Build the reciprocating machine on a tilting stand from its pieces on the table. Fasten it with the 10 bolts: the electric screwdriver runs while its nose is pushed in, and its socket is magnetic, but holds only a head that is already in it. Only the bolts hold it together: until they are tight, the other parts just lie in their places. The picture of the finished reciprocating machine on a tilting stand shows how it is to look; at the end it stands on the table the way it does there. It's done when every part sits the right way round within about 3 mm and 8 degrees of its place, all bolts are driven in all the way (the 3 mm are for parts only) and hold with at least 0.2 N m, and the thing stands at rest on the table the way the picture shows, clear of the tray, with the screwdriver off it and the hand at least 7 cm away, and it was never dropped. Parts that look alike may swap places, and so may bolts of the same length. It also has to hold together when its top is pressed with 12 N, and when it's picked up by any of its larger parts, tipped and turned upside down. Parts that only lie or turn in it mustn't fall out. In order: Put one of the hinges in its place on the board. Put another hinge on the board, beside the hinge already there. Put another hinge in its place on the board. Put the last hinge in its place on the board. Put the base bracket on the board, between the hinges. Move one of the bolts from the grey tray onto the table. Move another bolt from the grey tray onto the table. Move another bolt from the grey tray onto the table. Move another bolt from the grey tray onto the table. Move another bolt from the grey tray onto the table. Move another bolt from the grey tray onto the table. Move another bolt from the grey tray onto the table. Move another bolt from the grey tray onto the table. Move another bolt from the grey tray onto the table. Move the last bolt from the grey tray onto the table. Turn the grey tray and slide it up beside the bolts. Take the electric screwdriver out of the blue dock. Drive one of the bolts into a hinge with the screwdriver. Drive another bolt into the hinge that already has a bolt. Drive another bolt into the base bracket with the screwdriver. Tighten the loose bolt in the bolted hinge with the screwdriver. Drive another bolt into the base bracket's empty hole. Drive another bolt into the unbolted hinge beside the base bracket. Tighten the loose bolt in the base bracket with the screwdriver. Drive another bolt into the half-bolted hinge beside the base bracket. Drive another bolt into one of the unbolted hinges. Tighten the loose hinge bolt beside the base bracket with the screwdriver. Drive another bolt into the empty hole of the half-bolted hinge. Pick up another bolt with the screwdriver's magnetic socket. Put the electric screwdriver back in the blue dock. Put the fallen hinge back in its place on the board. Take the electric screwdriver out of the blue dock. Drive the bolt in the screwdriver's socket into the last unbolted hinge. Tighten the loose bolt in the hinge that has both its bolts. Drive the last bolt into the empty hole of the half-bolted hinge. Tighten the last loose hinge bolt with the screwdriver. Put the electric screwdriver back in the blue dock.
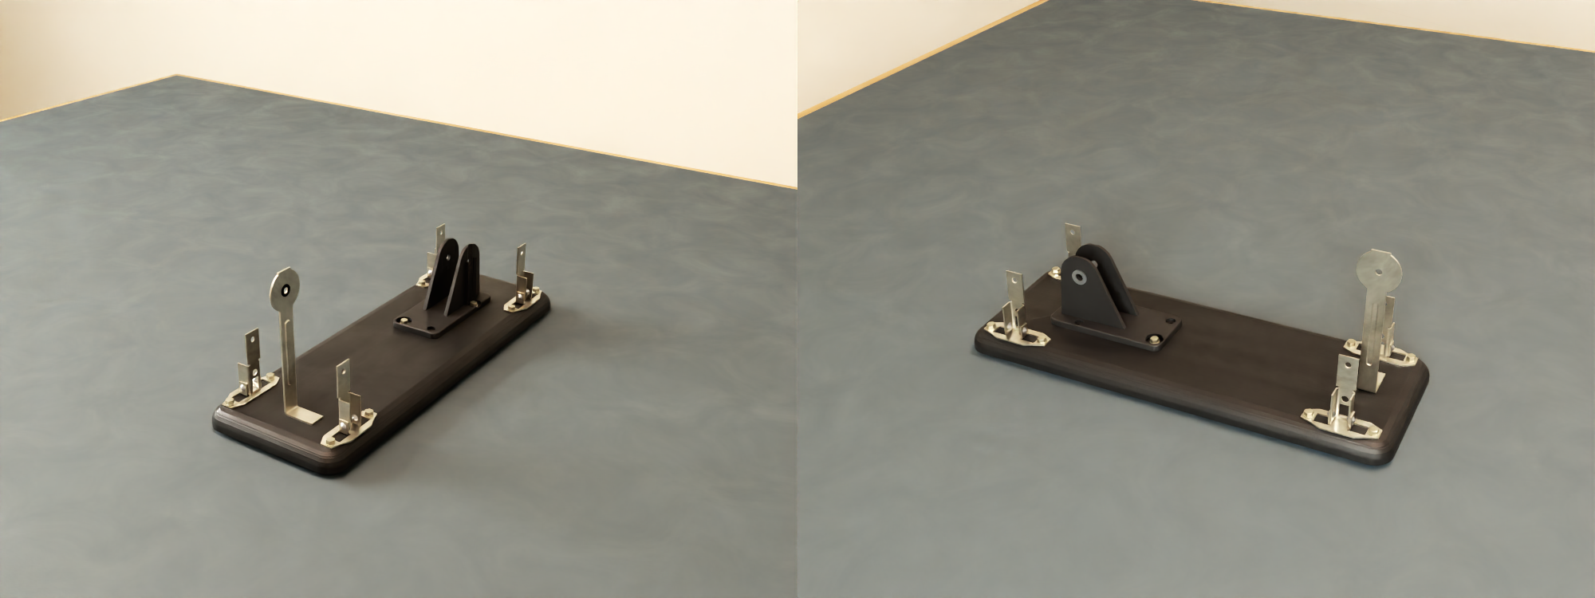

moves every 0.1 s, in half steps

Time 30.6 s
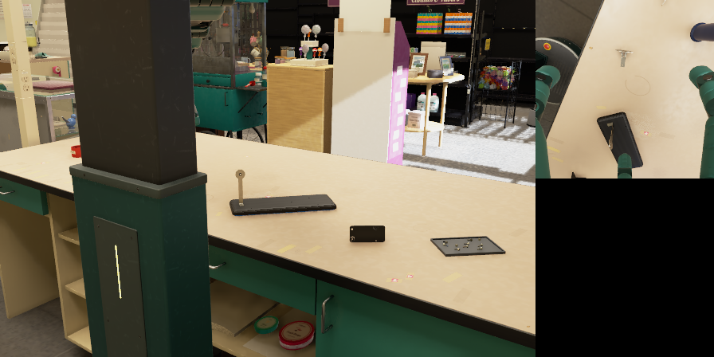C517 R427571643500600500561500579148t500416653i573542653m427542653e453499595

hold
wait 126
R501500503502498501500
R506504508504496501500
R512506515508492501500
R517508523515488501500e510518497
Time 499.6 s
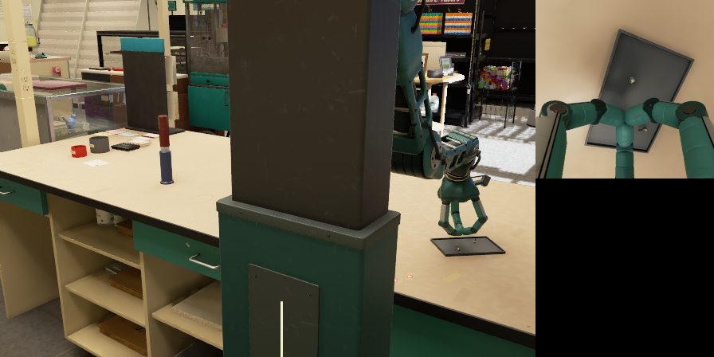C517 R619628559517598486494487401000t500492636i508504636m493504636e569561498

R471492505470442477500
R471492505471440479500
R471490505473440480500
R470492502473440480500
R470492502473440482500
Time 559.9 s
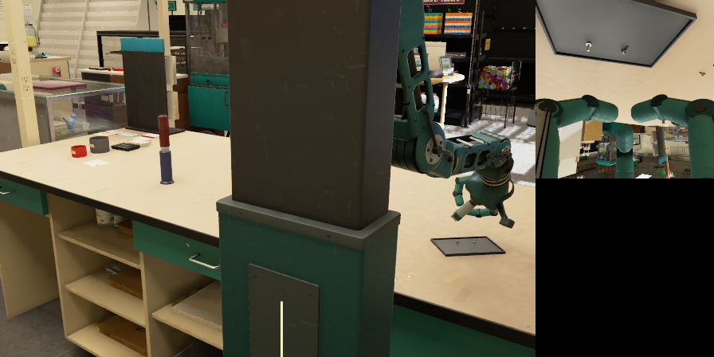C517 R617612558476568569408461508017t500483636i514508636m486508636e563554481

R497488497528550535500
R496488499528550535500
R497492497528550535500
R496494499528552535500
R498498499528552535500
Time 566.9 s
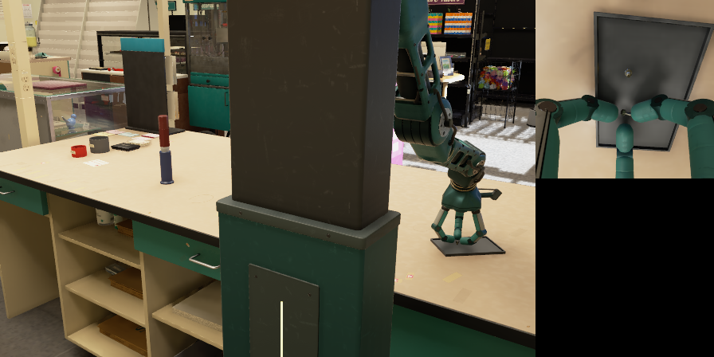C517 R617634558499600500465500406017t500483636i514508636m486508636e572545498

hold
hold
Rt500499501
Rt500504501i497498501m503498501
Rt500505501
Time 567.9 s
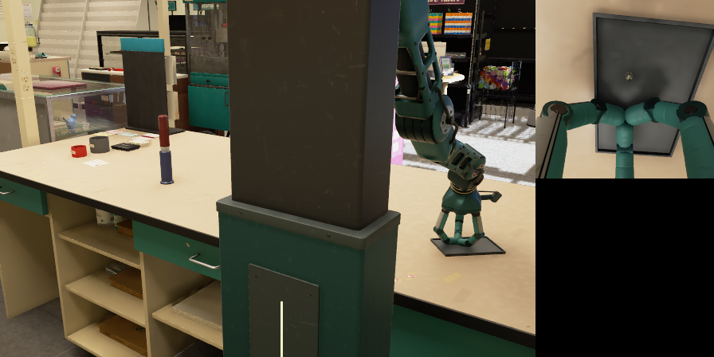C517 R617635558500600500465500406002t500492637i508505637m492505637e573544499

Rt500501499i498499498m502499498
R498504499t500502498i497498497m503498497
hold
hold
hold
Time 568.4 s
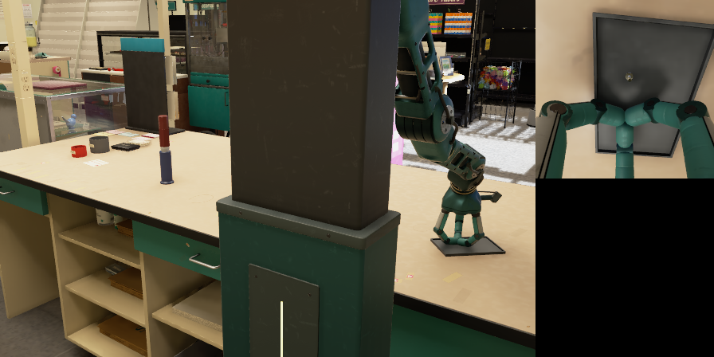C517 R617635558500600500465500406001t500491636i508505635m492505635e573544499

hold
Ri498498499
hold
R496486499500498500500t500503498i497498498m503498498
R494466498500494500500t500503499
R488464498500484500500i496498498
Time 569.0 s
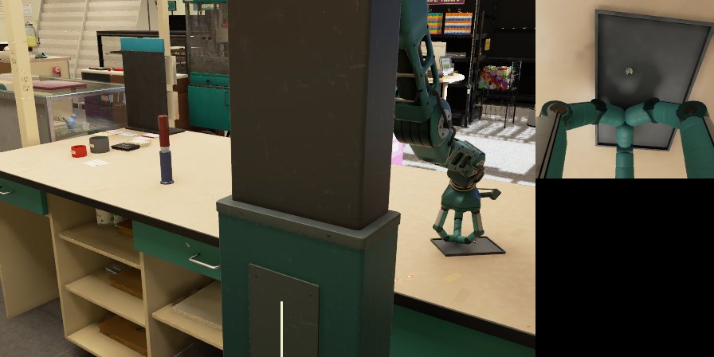C517 R617633558499600500466500406001t500492636i508505636m492505636e571546497

R479480495500472500500t500503498i496497497m504497497
R473492493500464500500
R472496494500462500500
R472498494499462502500
R472498494499460502500
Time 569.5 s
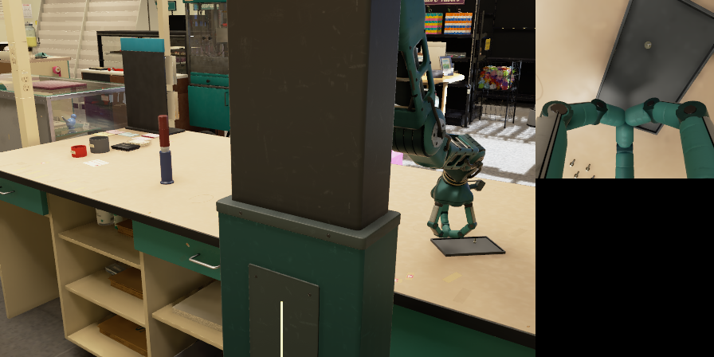C517 R610629556500600500498500400001t500492636i508504636m492505636e567549493

R472496494500460500500
R470496494500462500500
R471498492499462502500
R473500493499462502500
R472500494499462502500
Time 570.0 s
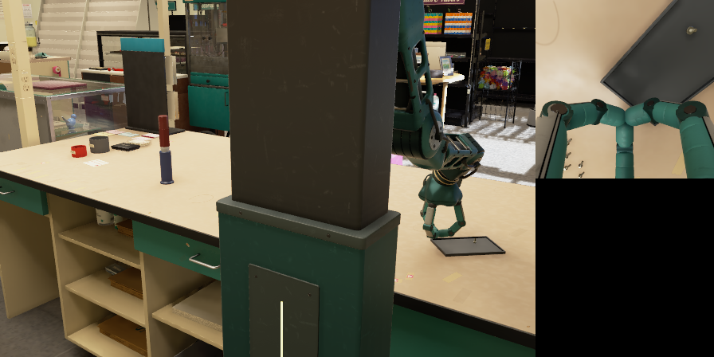C517 R603628555500600500530500405001t500492636i508504636m492505636e566550491

R470500494500462500500
R470500494500462500500
R471500492499462502500
R473500493499462502500
R472500494500462500500
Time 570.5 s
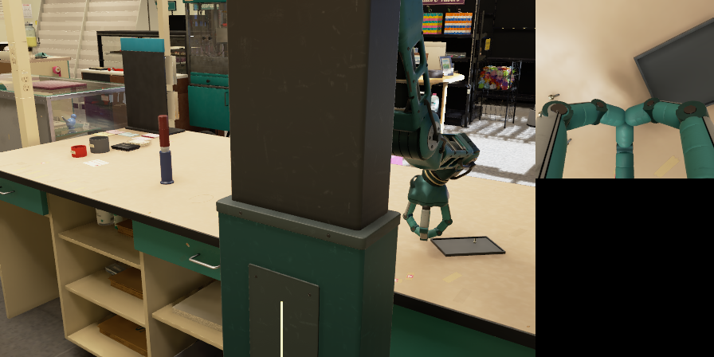C517 R594628553500600500564500424001t500492636i508504636m492505636e565550491

R472500494500462500500
R473500493499462502500m504497497
R473502493499462502500m504497497
R470502494500462500500m504497497
R470504494500462500500m504497497
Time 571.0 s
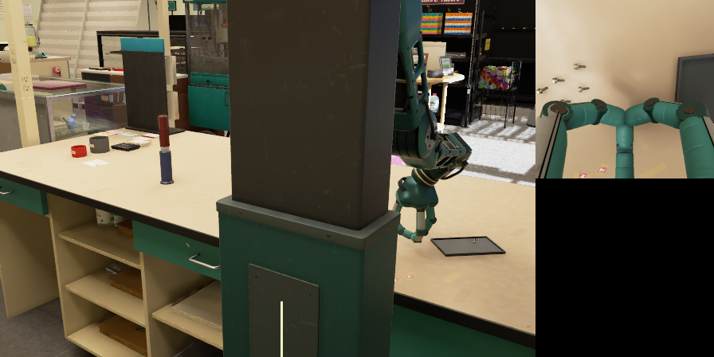C517 R587628551500600500587500451001t500492636i508504636m492505636e564550493

R470508494500462500500m504497497
R472508494500462500500m504497497
R473508493497462501500m504497497
R472508494497462501500m504497497
R472508494500464500500m504497497
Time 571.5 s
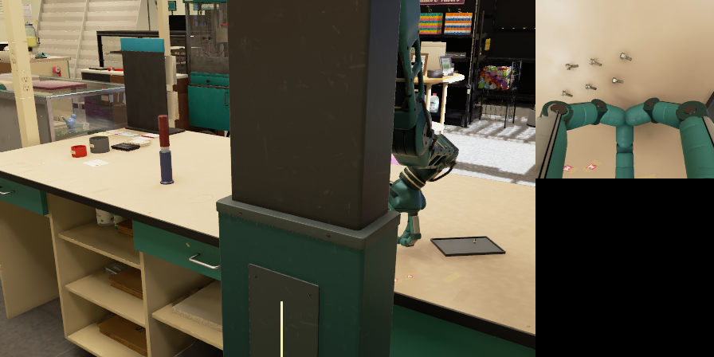C517 R579631549500600499599500485001t500492636i508504636m492505636e562549495

R477508494500468500500m504497497
R481512493499474502500m504497497
R488518498499484502500m504497497
R496524499m504497497
R500520500m504497497
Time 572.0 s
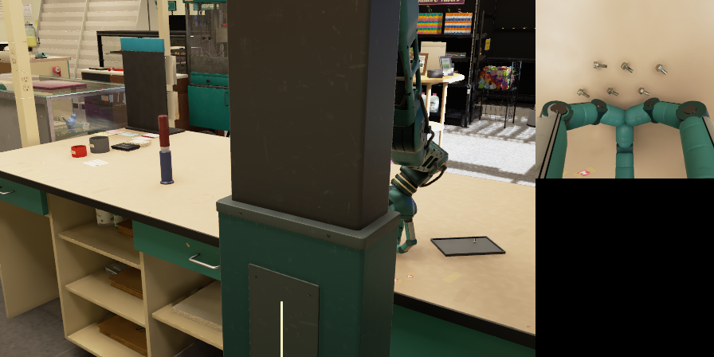C517 R575635548499600499600501504001t500492636i508504636m492505636e562548498

Rm504497497
Rm504497497
Rm504497497
Rm504497497
Rm504497497
Rm504497497
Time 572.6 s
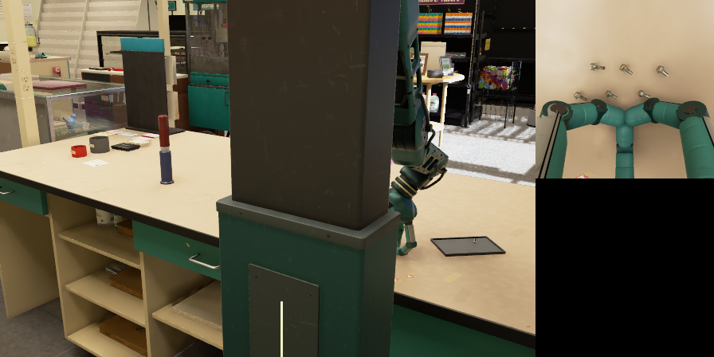C517 R575636548499600499600501504001t500492636i508504635m492505636e562548499

Rm504497497
Rm504497497
Rm504497497
Rm504497497
Rm504497497
Rm504497497
Rm504497497
Rm504497497
Ri496497498m504497497
Rm504497497
Rm504497497
Rm504497497
R500502500m504497497
Rm504497497
Rm504497497
Rm504497497
Rm504497497
Rm504497497
Rm504496497
Rm504496497
Rm504496497
Rm504496497
Rm504496497
Rm504496497
Rm504496497
Rm504496497
Rm504496497
Rm504496497
Rm504496497
Rm504496497
Rm504496497
Rm504496497
Rm504496497
Rm504496497
Rm504496497
Rm504496497
Rm504496497
Rm504496497
Rm504496497
Rm504496497
Rm504496497
Rm504496497
Rm504496497
Rm504496497
Rm504496497
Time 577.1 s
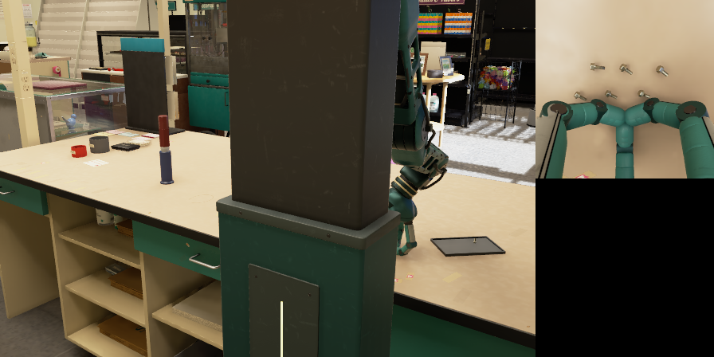C517 R575636548499600499600501504001t500492636i508504636m492505636e563548499

R500502500501500498500t500502499i497498498m503497498
Rt500501500i499499500m501499500
Rt500499500i501500500m499500500
Rt500498500i501501500m499501500
Rt500498500i502501500m498501500
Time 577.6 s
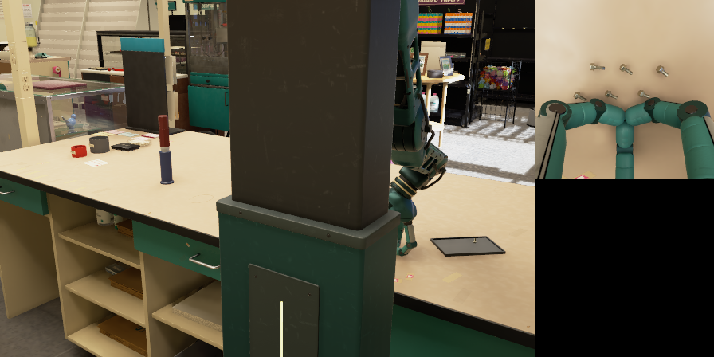C517 R575636548500600500600500504003t500491636i509505636m491505636e562548498

Rt500497500i503502500m497502500
Rt500496500i504502500m496502500
Rt500496500i504502500m496502500
Rt500496500
hold
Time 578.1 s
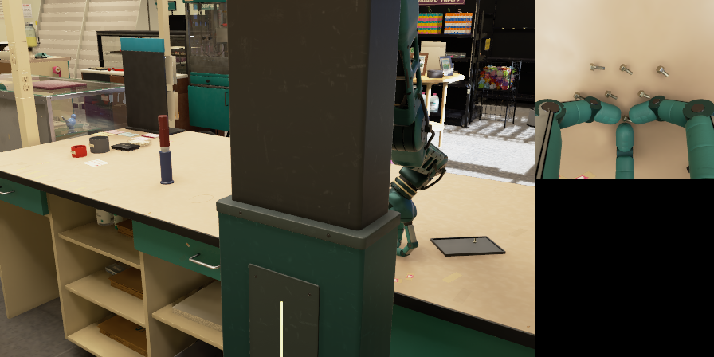C517 R575636548500600500600500504013t500486635i513507635m487507635e562548498

R499496502t500494501i503502501m497502501
R502476505503496499500i503502501m496502501
R509460512508490496500t500497501m498501501
R525462530521476488500
R540474548534460482500t500501500
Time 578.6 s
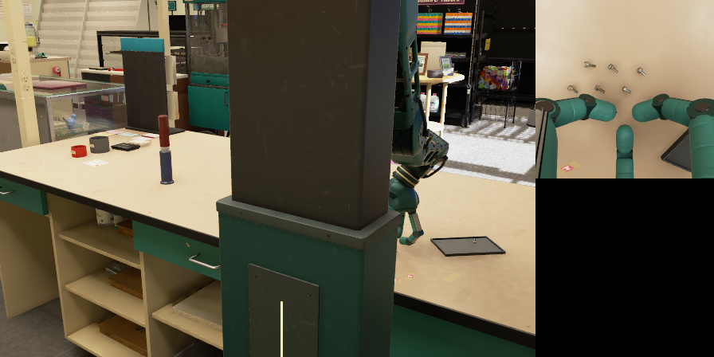C517 R579629553505599511598493517020t500481636i515509636m484509636e561550496

R543480558538452477500
R543480560538450475500
R538484556537448475500
R533488552535448474500
R528490548533446473500
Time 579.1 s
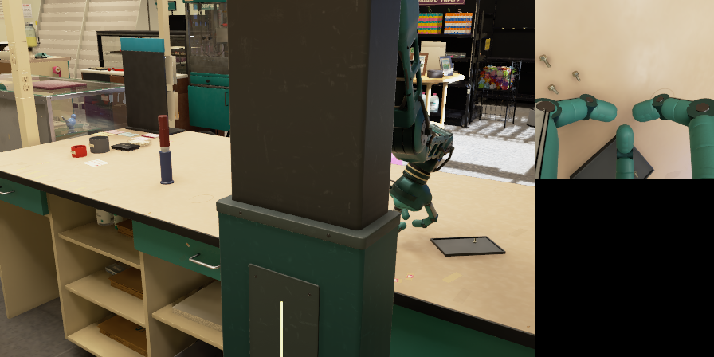C517 R588625568512589545580465549020t500482636i516509636m484509636e562549497

R524490545530444475500
R519494541526444473500
R517498536523444472500
R513500528521442471500
R510498525519442471500
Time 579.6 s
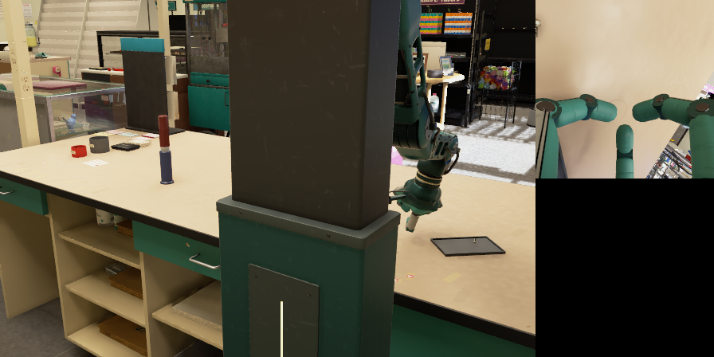C517 R593623579501573568535436568020t500482636i516509636m484509636e565547499

R506498519515442469500
R504496512513442469500
R506494508511440470500
R507492505507440469500
R508490501505442468500
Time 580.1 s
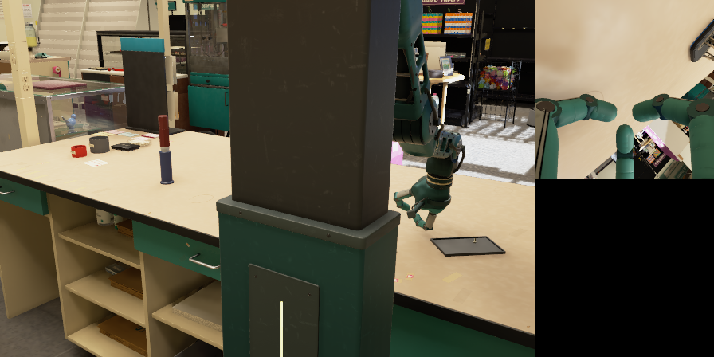C517 R594621582479567571472426561020t500482636i516509636m484509636e567545501

R508490494503442467500
R512490489501442466500
R516490484497442467500
R519488481495442466500
R522488480493442466500
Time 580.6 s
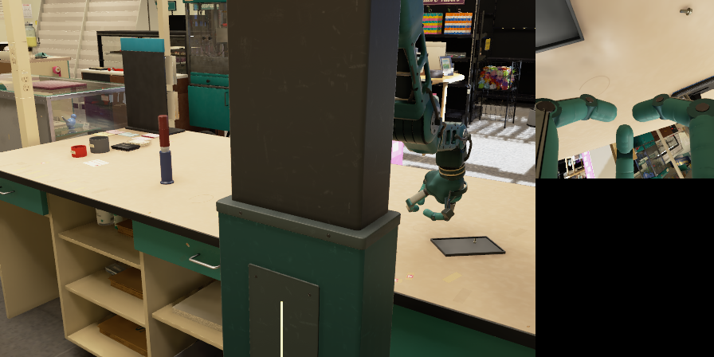C517 R598619579467575557428441537020t500482636i516509636m484509636e568545501

R528490476491442465500
R533490473487444464500
R538490471486446463500
R542488472483446464500
R547488470481446464500
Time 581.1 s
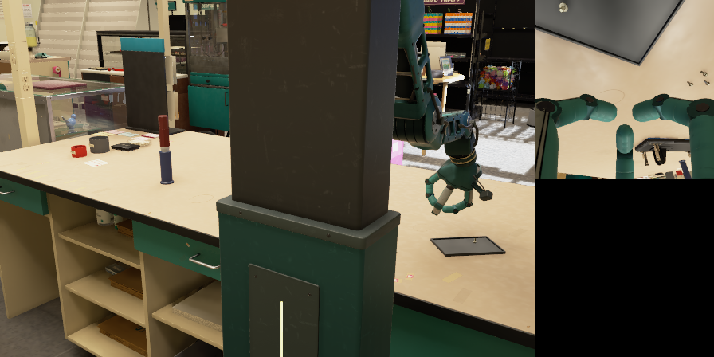C517 R608616570473592527404474492020t500482636i516509636m484509636e569545501

R553488470479448463500
R556490469477450462500
R554490473479454465500
R544492477482462472500
R533494484486474478500
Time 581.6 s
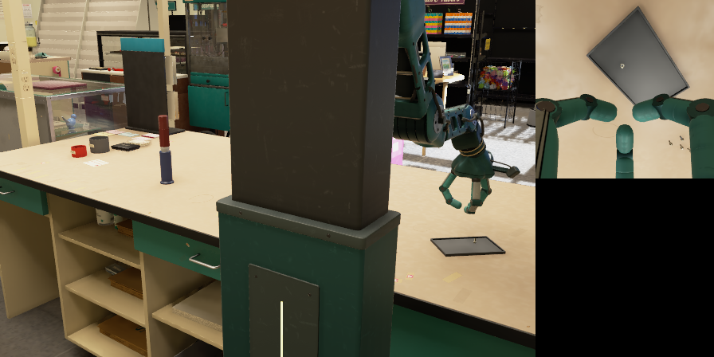C517 R623614562496600502411498455020t500482636i516509636m484509636e569544501

R517498493493486489500
R505500498
hold
R498500499
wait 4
R500502500
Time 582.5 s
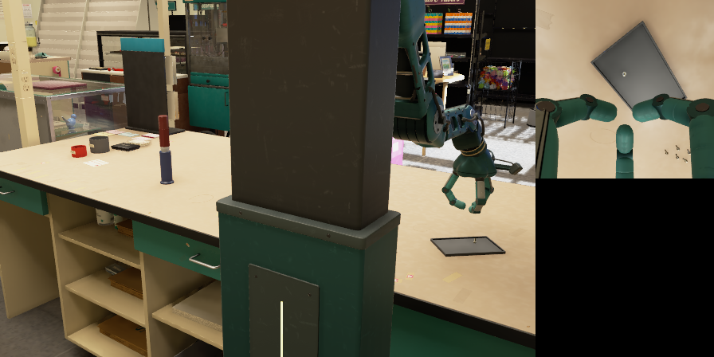C517 R624614561499600501412500452020t500482636i516509636m484509636e569544501

R500512500e500508500
R500528500e500526500
R500542500e500544500
R500550500e498552499
R500550500e498552499
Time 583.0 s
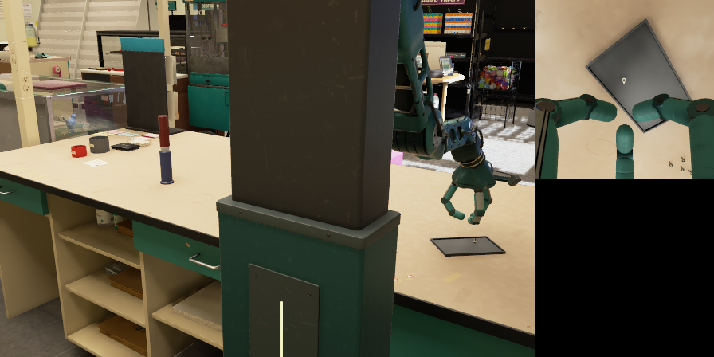C517 R624622561499600501412500452020t500482636i516509636m484509636e570552501

R500542500e498546499
R500526500
hold
hold
hold
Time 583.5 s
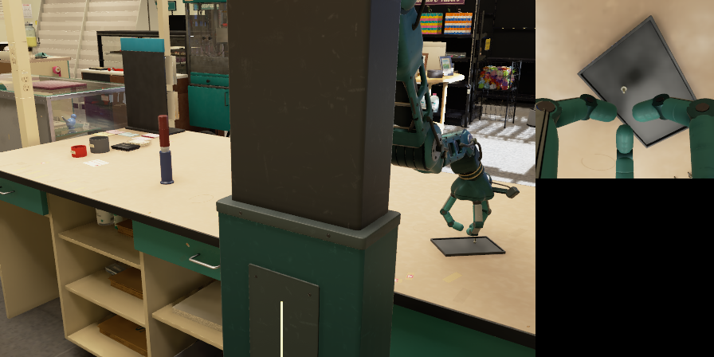C517 R624628561499600501412500452020t500482636i516509636m484509636e570558501

hold
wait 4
R500502500
R502512501e501506503
R502524501
R500532500
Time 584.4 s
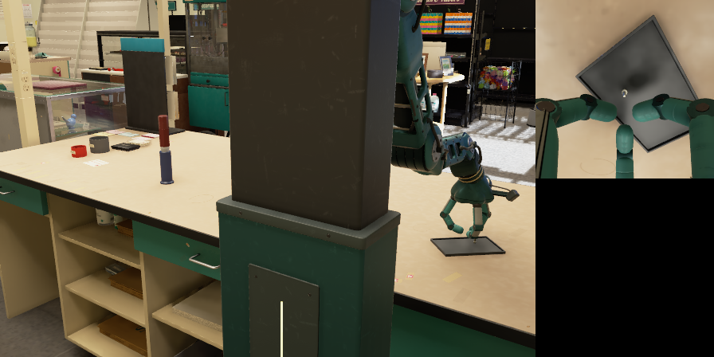C517 R624630561499600501412500452020t500482636i516509636m484509636e570558502

R500530500501502498500
R500518500
R500506500
Rm499501501
hold
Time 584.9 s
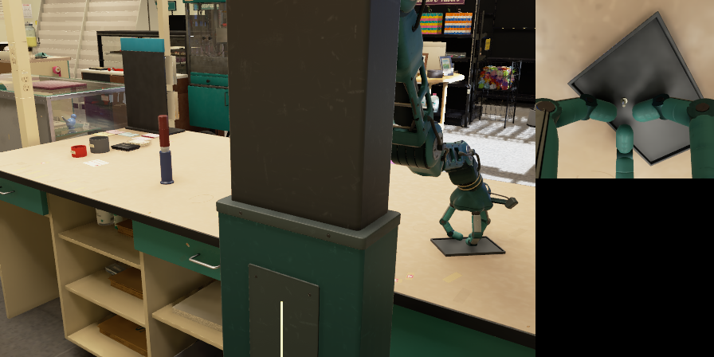C517 R624635561500600501412500453019t500482636i516509636m485509636e571557503

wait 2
Rm498501501
Rm498501502
R513502492
R538502477m498501502
R554494466
R557478465m499501501
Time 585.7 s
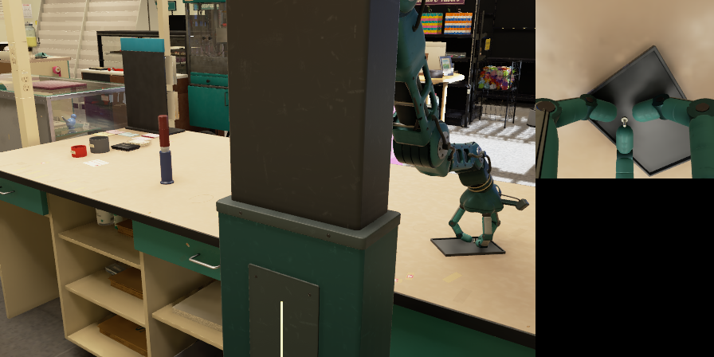C517 R631634557500600501412500453020t500482636i516509636m483510637e574557501

R544462473m501500500
R525452483498498499500
R501456498m501499499
R476468513
R465478521
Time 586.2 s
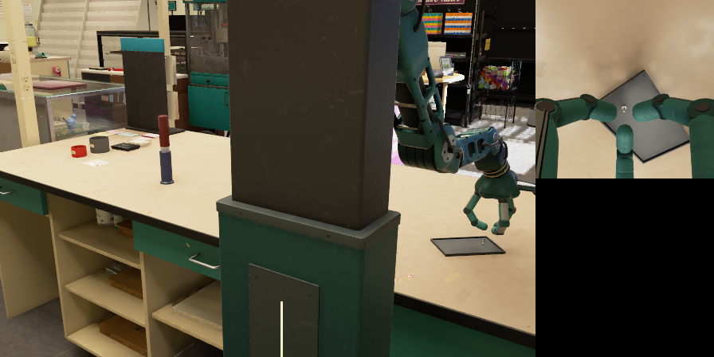C517 R635624555500600500412500452020t500482636i516509636m484509637e574558499

R467484520
R478490514
R490496505
hold
hold
